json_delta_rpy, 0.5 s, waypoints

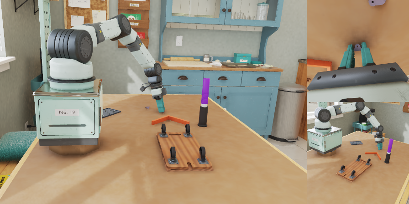R 411 424 16, 25 -10 -96, 35 94 -1, 22. Camera 144 -1026 453, 14 95 -26, 99 -14 4

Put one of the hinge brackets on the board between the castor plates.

{"arm": {"position": {"x": 5.3, "y": -7.2, "z": 26.2}, "grip": 0.00}}
